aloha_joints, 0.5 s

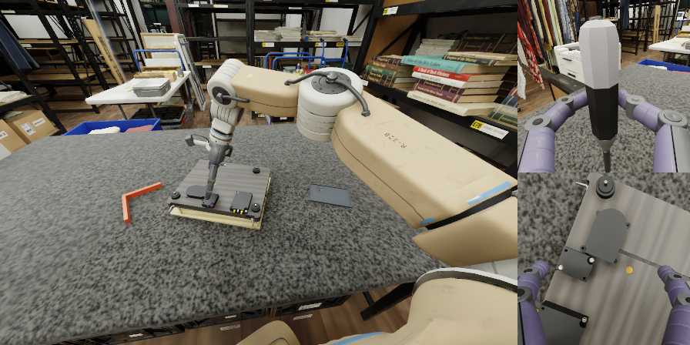R joints 110 5 -106 46 -70 30 157, 556 -91 880, 12 34 -93, 95 -32 1, 123, tips 0 -70 146, 0 70 147. L joints 28 40 7 118 -10 -67 130, 559 517 1048, 90 42 -10, 42 -91 -1, 25, tips 0 20 145, 0 -21 146. Torso joints 368. Base. Head -28 39. Camera 114 -37 1247, 69 -36 -63, -46 -89 0
[0.495, 0.698, 0.116, 2.065, -0.171, -1.161, 2.275, 0.20, 0.000, 0.020, 0.145, 0.000, -0.021, 0.146, 1.915, 0.080, -1.848, 0.810, -1.214, 0.532, 2.747, 0.97, 0.000, -0.070, 0.146, 0.000, 0.070, 0.147, 0.368, 0.000, 0.000, 0.000, -0.482, 0.681]

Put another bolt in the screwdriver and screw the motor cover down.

[0.495, 0.704, 0.114, 2.066, -0.172, -1.161, 2.281, 0.09, 0.000, -0.010, 0.130, 0.000, 0.023, 0.120, 1.953, 0.308, -1.765, 1.080, -1.325, 0.363, 2.817, 0.68, 0.000, -0.054, 0.146, 0.000, 0.047, 0.147, 0.368, 0.000, 0.000, 0.000, -0.482, 0.680]
